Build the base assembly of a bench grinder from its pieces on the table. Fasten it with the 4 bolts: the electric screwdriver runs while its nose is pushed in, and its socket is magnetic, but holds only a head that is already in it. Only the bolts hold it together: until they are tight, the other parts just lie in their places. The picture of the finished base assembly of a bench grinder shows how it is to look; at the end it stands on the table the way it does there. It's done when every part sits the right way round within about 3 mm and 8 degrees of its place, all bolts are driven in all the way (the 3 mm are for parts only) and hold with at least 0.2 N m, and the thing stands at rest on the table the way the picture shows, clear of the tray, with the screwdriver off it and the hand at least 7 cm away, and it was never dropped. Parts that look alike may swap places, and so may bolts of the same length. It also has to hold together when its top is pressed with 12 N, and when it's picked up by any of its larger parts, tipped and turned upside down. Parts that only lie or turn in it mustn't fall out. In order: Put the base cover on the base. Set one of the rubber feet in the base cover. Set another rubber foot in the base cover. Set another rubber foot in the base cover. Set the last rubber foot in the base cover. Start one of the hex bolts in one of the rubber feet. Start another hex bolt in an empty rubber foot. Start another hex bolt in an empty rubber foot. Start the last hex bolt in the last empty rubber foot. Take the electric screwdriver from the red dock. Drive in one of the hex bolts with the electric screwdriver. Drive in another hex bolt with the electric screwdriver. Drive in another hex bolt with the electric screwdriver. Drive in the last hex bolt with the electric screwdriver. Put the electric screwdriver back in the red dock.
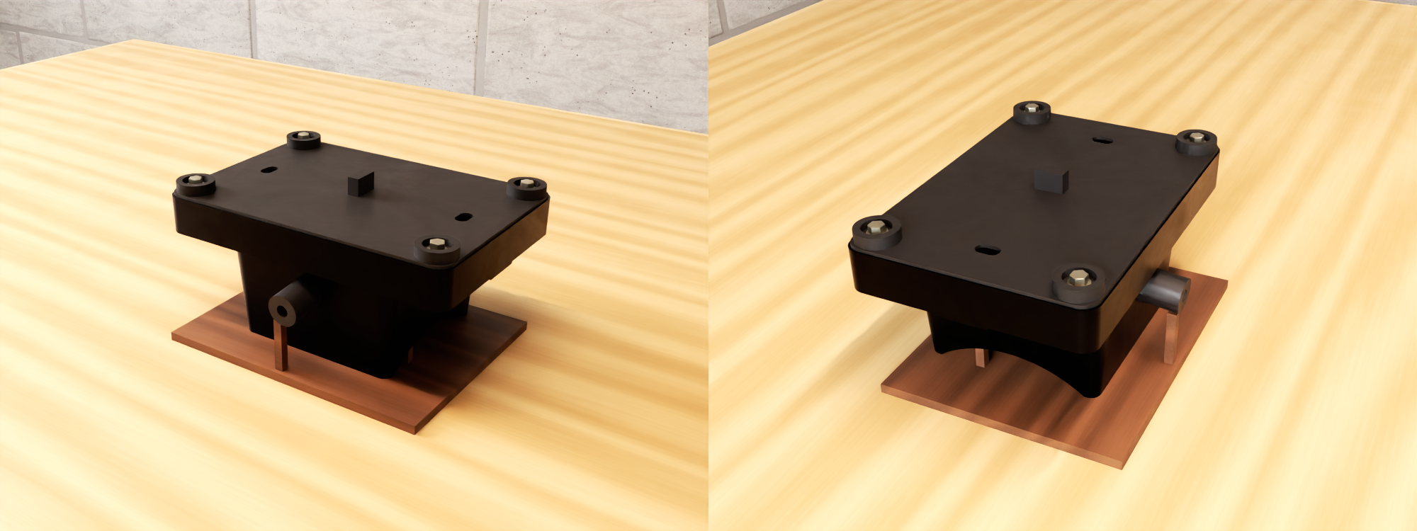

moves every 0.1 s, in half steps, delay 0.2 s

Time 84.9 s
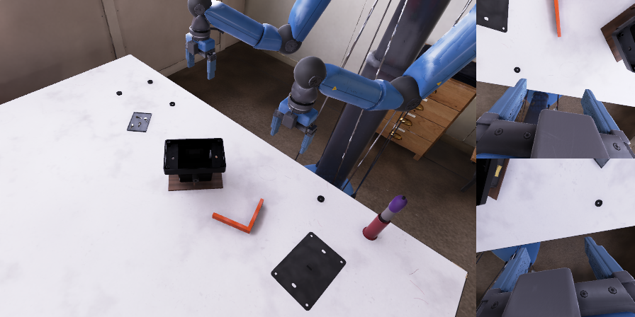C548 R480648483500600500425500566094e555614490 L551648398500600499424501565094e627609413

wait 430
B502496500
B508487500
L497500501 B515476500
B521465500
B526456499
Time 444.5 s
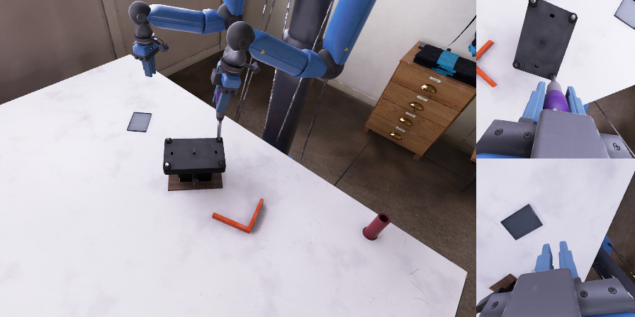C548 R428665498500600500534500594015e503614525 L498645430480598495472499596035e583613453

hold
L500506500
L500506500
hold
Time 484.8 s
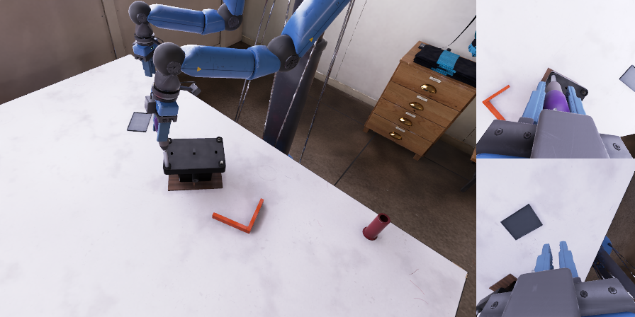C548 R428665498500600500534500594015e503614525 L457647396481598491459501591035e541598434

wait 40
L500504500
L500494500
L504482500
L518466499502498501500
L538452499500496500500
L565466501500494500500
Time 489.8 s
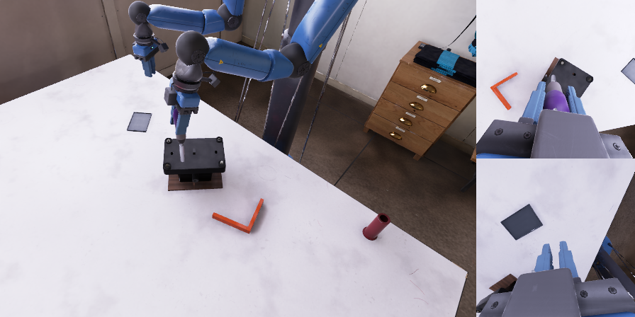C548 R428665498500600500534500594015e503614525 L475639397480598490453500588035e555606437

L582488513501492498500
L575486514500494500500
L566490514500494500500
L546500510
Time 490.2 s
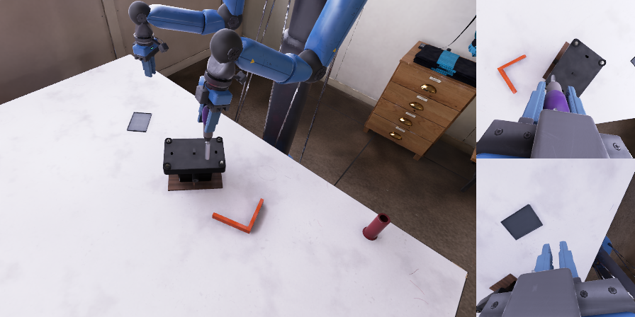C548 R428665498500600500534500594015e503614525 L494637399481598489449499586035e568611443

L524508504
L508506501
hold
hold
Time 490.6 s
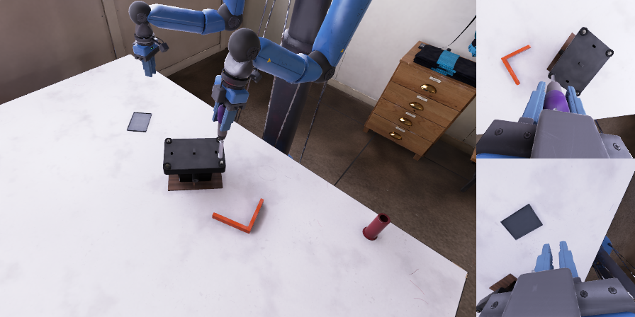C548 R428665498500600500534500594015e503614525 L500638401481598489447499585035e574612446

hold
hold
hold
hold
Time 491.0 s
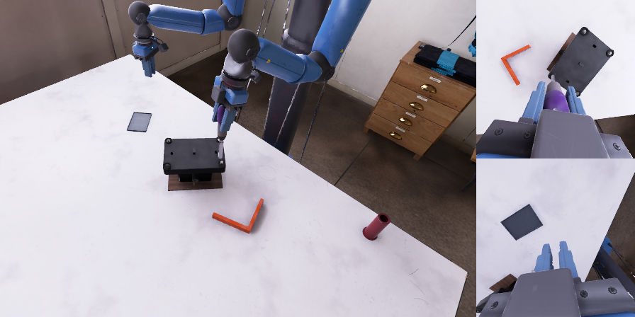C548 R428665498500600500534500594015e503614525 L500638401481598489447500585035e573612446

hold
hold
hold
hold
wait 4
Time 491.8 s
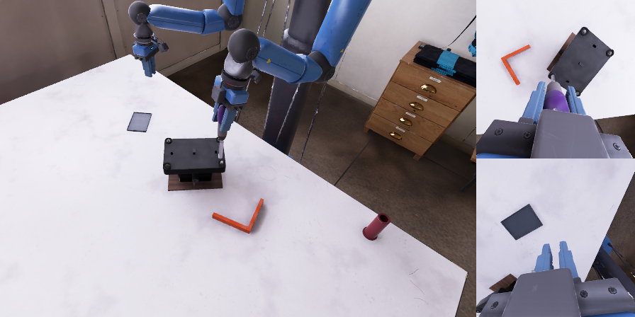C548 R428665498500600500534500594015e503614525 L500638401481598489447500585035e573612446

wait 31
L502500501
L504506502
L505512502
L505516502
L505518502
L504514502
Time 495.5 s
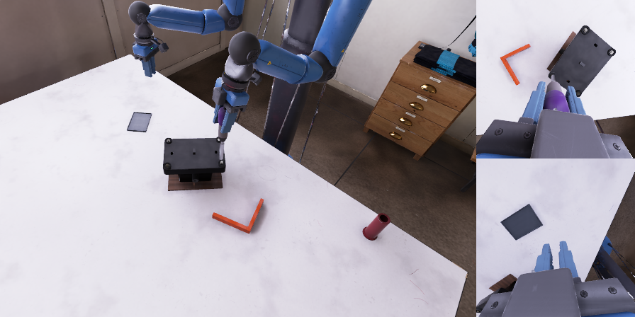C548 R428665498500600500534500594015e503614525 L501641401481598489447500585035e575612447

L502508501
L500504500
L500500500
hold
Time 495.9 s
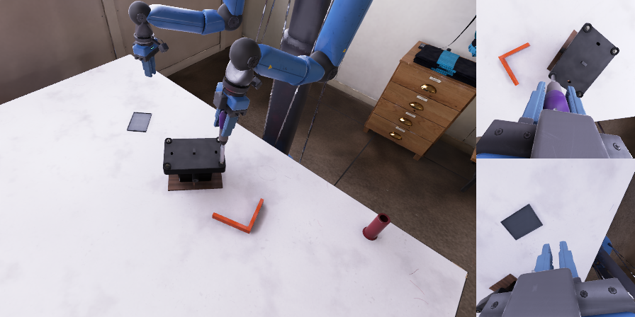C548 R428665498500600500534500594015e503614525 L501644401481598489447500585035e576613447

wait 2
L502500501
L502502501
L503504499
hold
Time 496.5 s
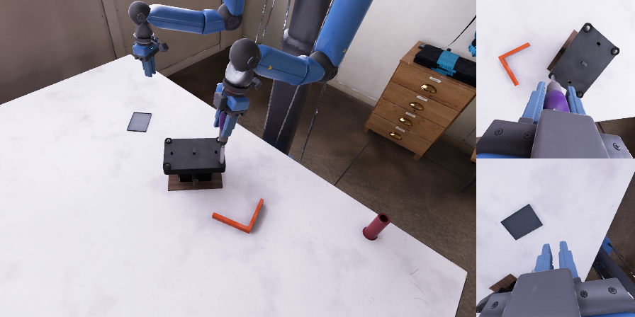C548 R428665498500600500534500594015e503614525 L501644401481598489447500585035e576613448

L502506501
L500508500
L500508500
hold
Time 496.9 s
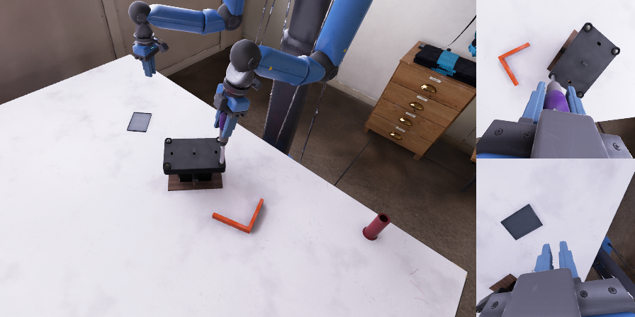C548 R428665498500600500534500594015e503614525 L501645401481598489447499585035e577613448

L503506499498498499500
L501506498
L500508500500500500500
hold
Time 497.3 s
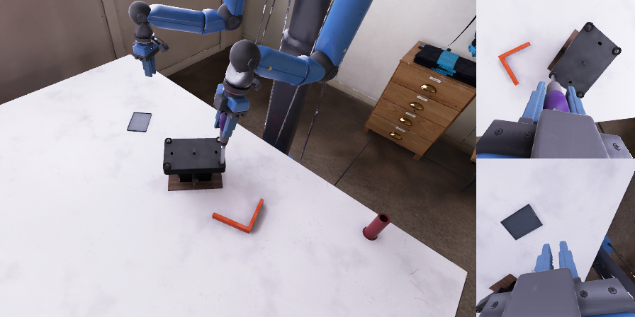C548 R428665498500600500534500594015e503614525 L501645401481597488446500584035e577613448

hold
hold
hold
L502508501
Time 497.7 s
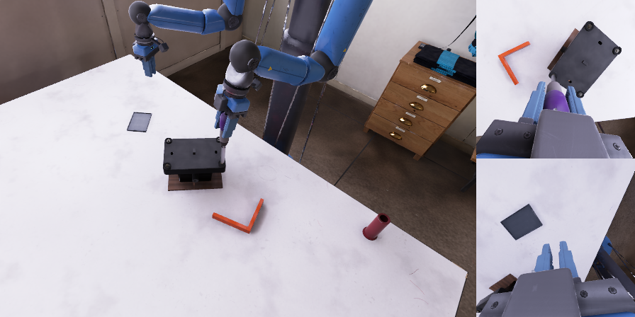C548 R428665498500600500534500594015e503614525 L502645401482598488446500584035e577613448

hold
L501508498
L498508499
hold
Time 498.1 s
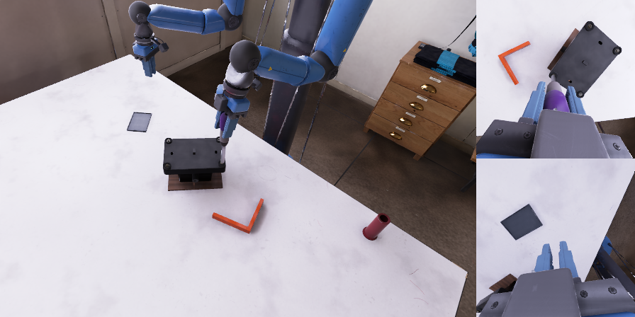C548 R428665498500600500534500594015e503614525 L502645401482598488446500584035e577613448

L501504498
hold
hold
L500506500
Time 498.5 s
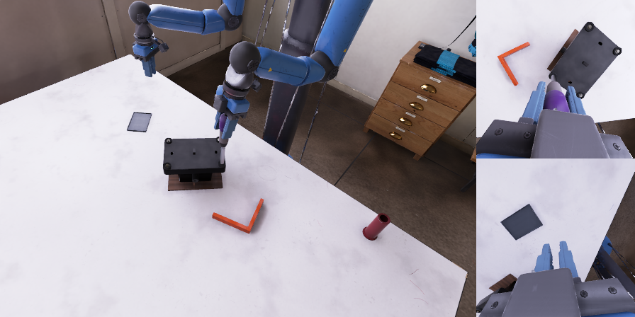C548 R428665498500600500534500594015e503614525 L502646401482598489447499585035e577613448

hold
L500506500
hold
L502508501
hold
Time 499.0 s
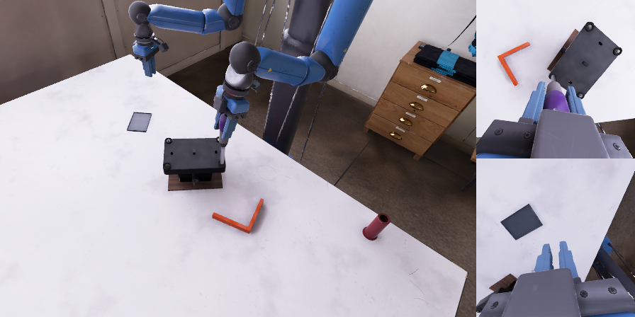C548 R428665498500600500534500594015e503614525 L502646401482598489446500584035e577613448

hold
hold
L500508500
hold
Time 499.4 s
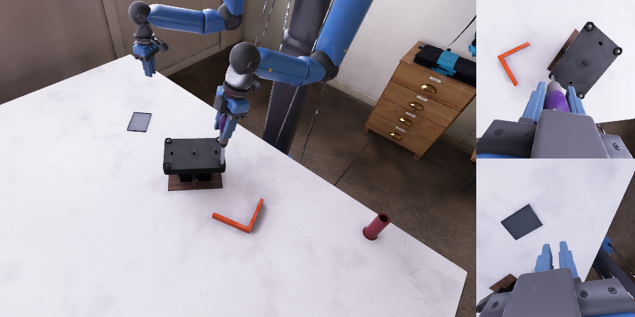C548 R428665498500600500534500594015e503614525 L502646401482598489446500584035e577613448

hold
hold
hold
hold
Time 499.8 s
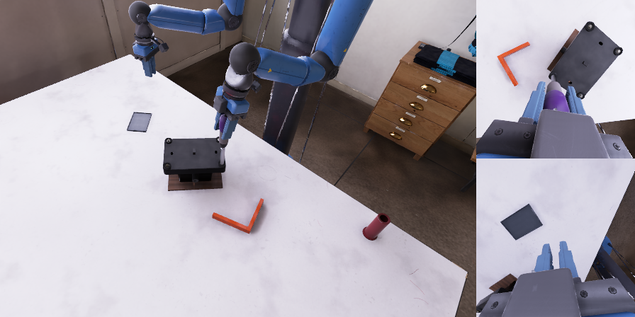C548 R428665498500600500534500594015e503614525 L502647401482598489446500584035e577613448

L500508500
hold
hold
L501506498
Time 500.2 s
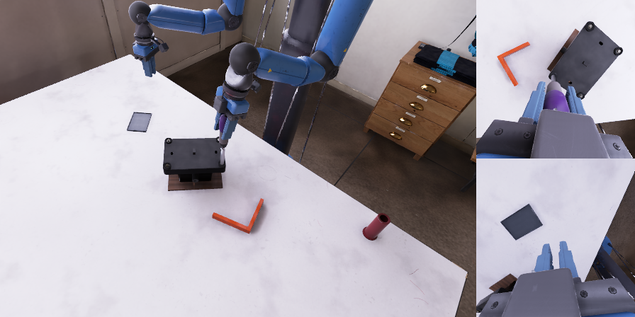C548 R428665498500600500534500594015e503614525 L502647401482598489446500584035e577613448

hold
L500508500
hold
hold
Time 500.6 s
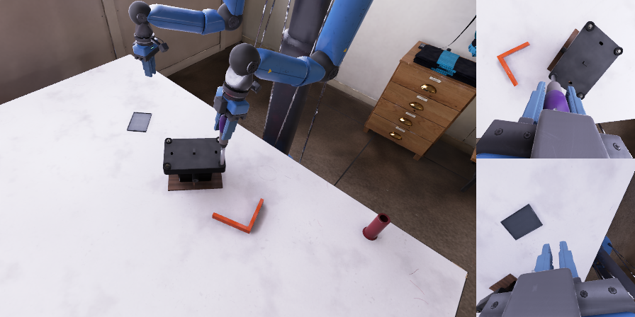C548 R428665498500600500534500594015e503614525 L502647401482598489447500584035e577613448

hold
hold
L503508499
hold
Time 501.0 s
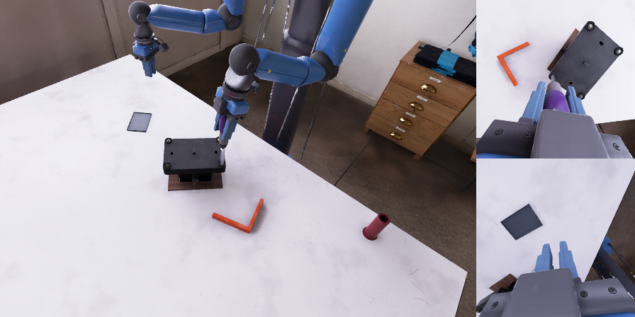C548 R428665498500600500534500594015e503614525 L501647401482598489446500584035e577613448

L500506500
L500506500
hold
hold
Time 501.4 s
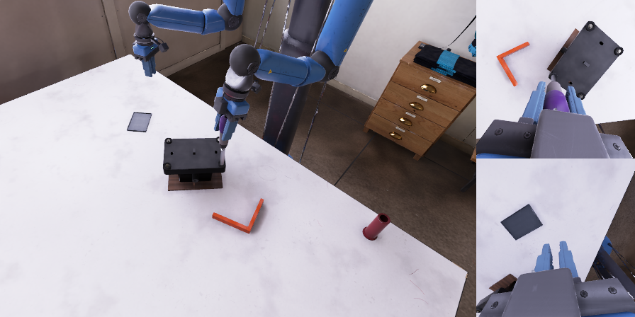C548 R428665498500600500534500594015e503614525 L502647401482598489446500584035e577613448

L502506501
hold
L502506501
hold
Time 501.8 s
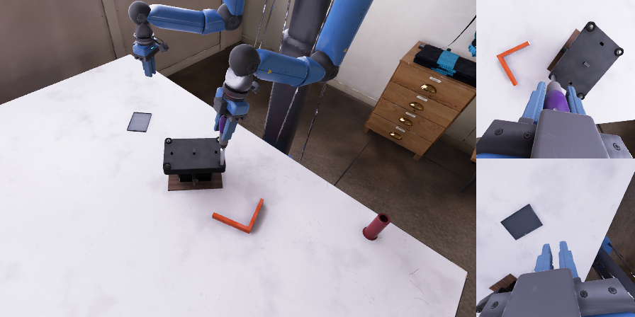C548 R428665498500600500534500594015e503614525 L502647401482598489446500584035e577613448

hold
hold
hold
hold
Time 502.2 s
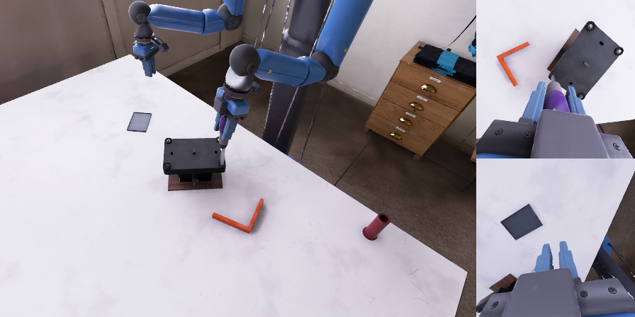C548 R428665498500600500534500594015e503614525 L502647401482598489446500584035e577613448

hold
hold
hold
hold
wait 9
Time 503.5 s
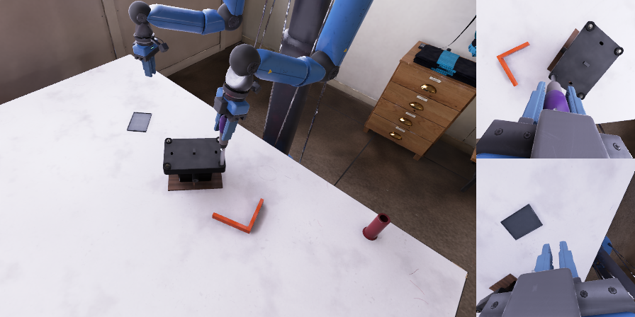C548 R428665498500600500534500594015e503614525 L502647401481598489446500584035e577613448

hold
hold
hold
hold
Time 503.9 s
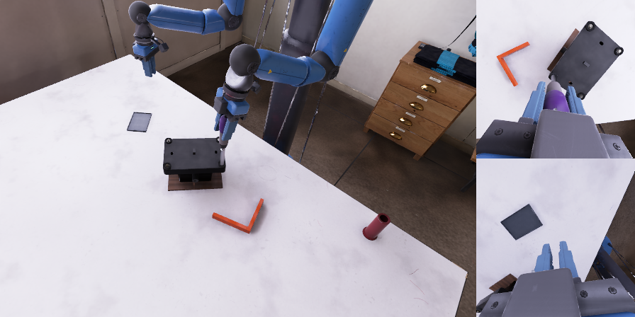C548 R428665498500600500534500594015e503614525 L502647401481598489447500584035e577613448

hold
hold
hold
hold
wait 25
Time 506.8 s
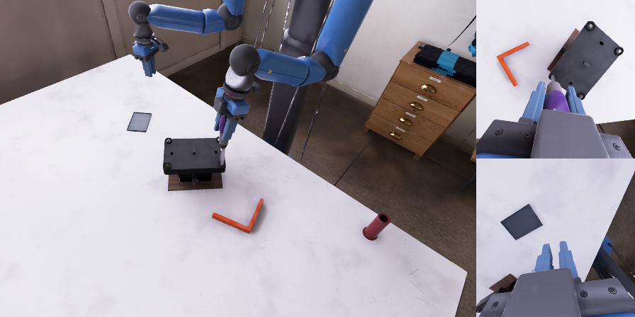C548 R428665498500600500534500594015e503614525 L502647401481598489447500584035e577613448

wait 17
L502500501
L502488501
L507476490501496498500
L518456471501490498500
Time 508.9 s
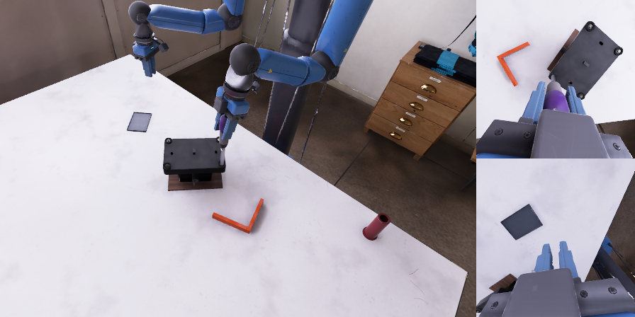C548 R428665498500600500534500594015e503614525 L502647401481598489446500584035e577613448

L534458449498484499500
L547480434497478501500
L560496426500472500500
L566498422500472500500
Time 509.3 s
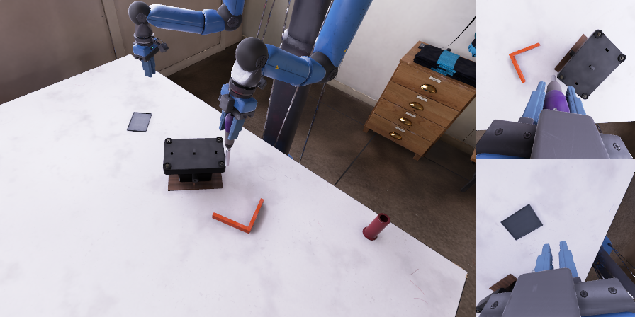C548 R428665498500600500534500594015e503614525 L508640391483598486437500578035e576612445

L568496421498472499500
L570496426498472499500
L574496432500472500500
L578496434500472500500
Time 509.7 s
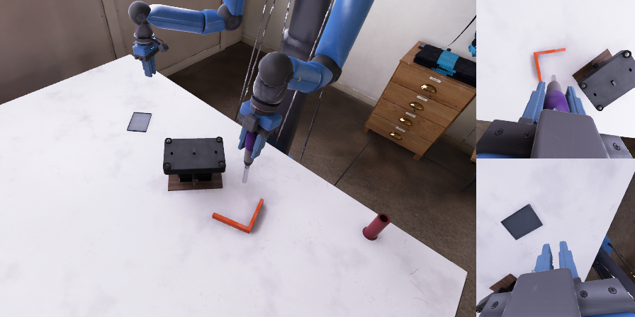C548 R428665498500600500534500594015e503614525 L524640374486598484422500562035e577612442

L582496440498470499500
L583498447499472497500
L587498453499472497500
L591498458498472499500
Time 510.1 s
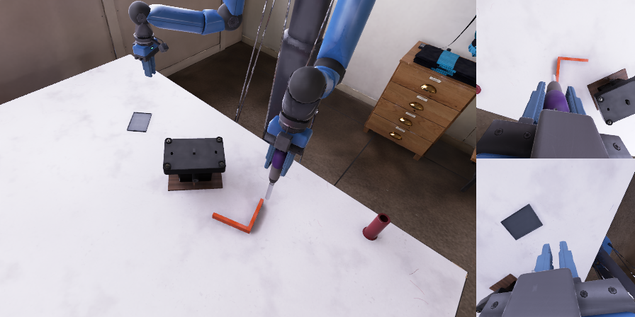C548 R428665498500600500534500594015e503614525 L541640361490598481410500544035e580612438

L593498463500472500500
L594496466500472500500
L595496468498472499500
L597496474498472499500
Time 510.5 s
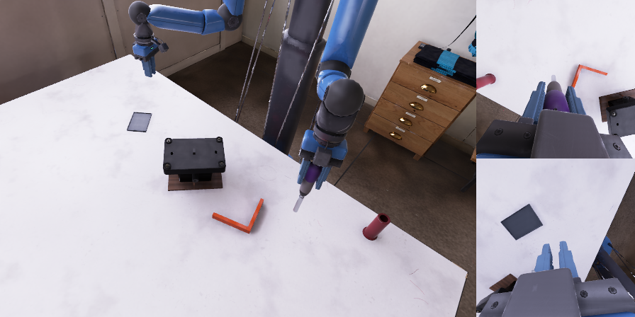C548 R428665498500600500534500594015e503614525 L559640353494598480404499526035e582612436

L599496481501474498500
L598494487501474498500
L599496494500472500500
L601496499500472500500
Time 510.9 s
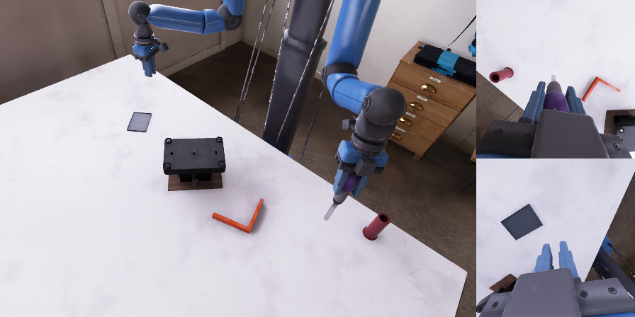C548 R428665498500600500534500594015e503614525 L584639347499598479400500503035e587611433

L602498502499474497500
L601498506499474497500
L594496511500474500500
L586494514500476500500
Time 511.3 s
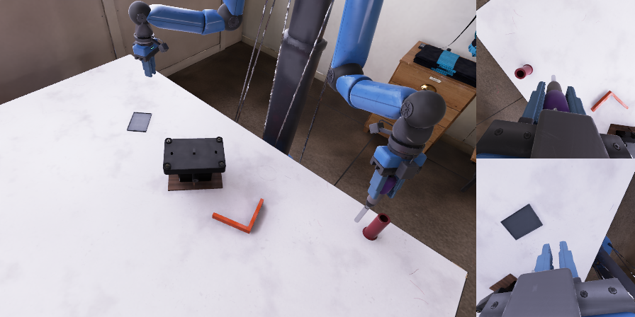C548 R428665498500600500534500594015e503614525 L606639347504598479402500482035e591611433

L578494517501478498500
L574496520501480498500
L559502520500484500500
L535510514500490500500
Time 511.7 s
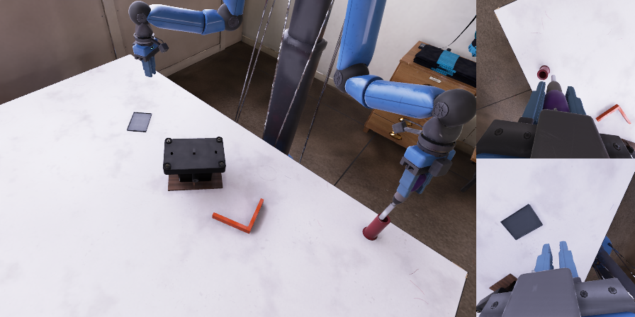C548 R428665498500600500534500594015e503614525 L624639351507598480406500466035e595611432

L515512507
L504504502
L500498500
hold
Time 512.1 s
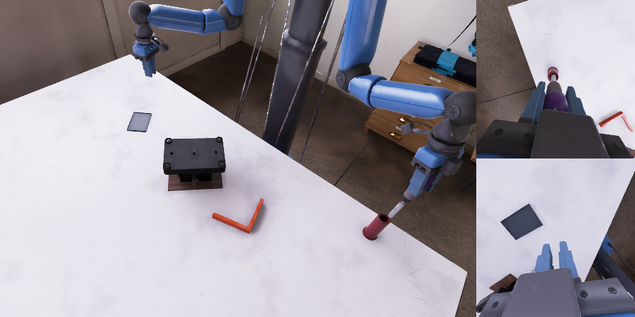C548 R428665498500600500534500594015e503614525 L629641353508598481408500462035e596611433

hold
hold
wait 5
L499498502500498500500
L498508504
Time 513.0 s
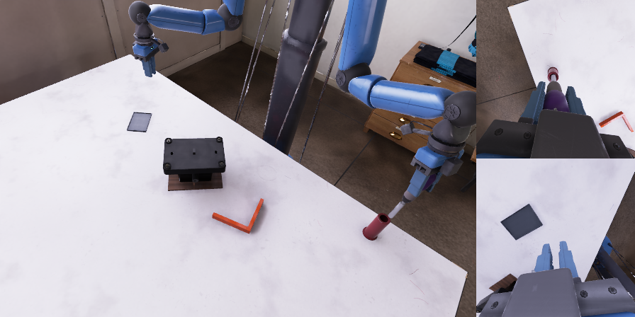C548 R428665498500600500534500594015e503614525 L629641353508598481408500462035e596611433

L499520508
L497538512
L494554513
L496564509
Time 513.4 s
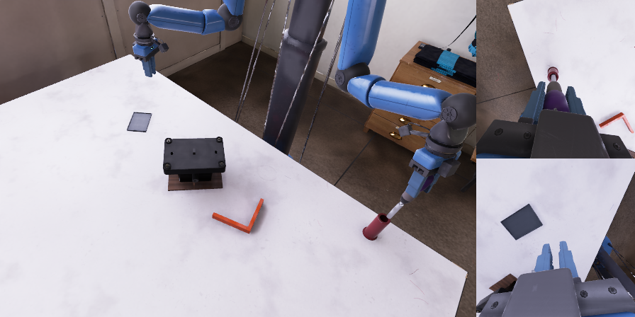C548 R428665498500600500534500594015e503614525 L629644354508598481408500461035e595611436

L501566503
L502566501
L500564500
L500552500498500499500
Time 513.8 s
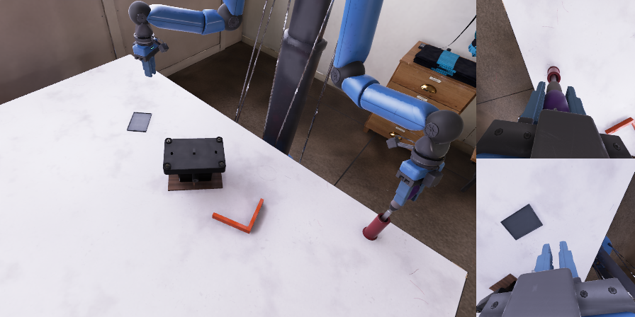C548 R428665498500600500534500594015e503614525 L629659355508598481408500461035e594612439

L497536501
L497522501
L499512502
L499504502
